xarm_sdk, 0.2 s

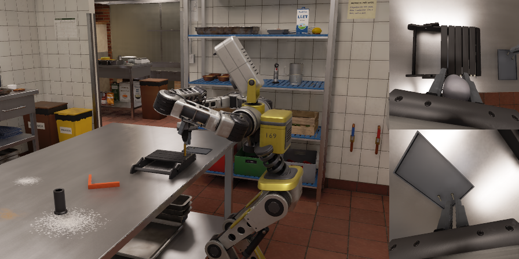R 479 -233 41, 2 -1 -100, 54 84 0, 8. L 369 47 184, 42 -7 -90, -17 -99 0, 34. Base. Camera -442 1716 653, 40 -89 -24, -91 -41 -1
right.set_servo_cartesian([479.2, -232.8, 41.3, -179.9, 1.1, 147.4])
right.set_gripper_position(63)
left.set_servo_cartesian([369.3, 47.4, 184.3, -180.0, -25.5, -9.5])
left.set_gripper_position(266)
base.move(0.0, 0.0, 0.0)

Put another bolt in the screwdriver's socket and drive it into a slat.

right.set_servo_cartesian([479.3, -233.3, 33.3, -179.9, 1.1, 147.4])
right.set_gripper_position(70)
left.set_servo_cartesian([368.6, 48.2, 181.5, -180.0, -25.4, -9.5])
left.set_gripper_position(189)
